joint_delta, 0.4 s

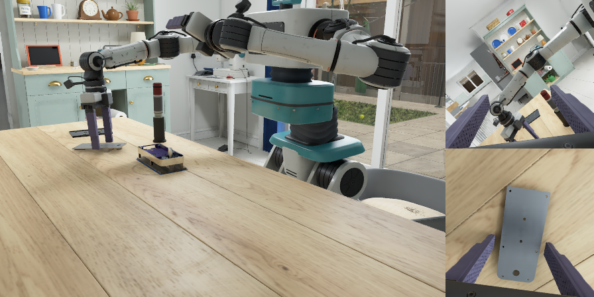R joints 87 21 -99 43 -82 82 -122, 617 -227 786, -5 4 -100, -59 -81 -1, 86. L joints 68 65 -60 106 -15 53 -106, 432 90 1119, -1 -100 0, -86 1 -50, 106. Torso joints 286. Base. Camera 849 1120 1112, -43 -86 -26, -90 45 0

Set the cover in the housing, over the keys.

R495498499496499496498474 B500500500
